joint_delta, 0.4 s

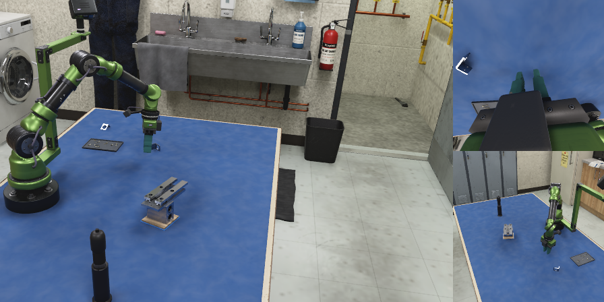R joints -50 40 3 85 -27 75 16, 288 355 68, -5 -15 -99, 33 -94 13, 22. Camera 770 -1210 832, -10 90 -42, 99 14 6

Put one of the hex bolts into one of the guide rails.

R464520616496425496381500
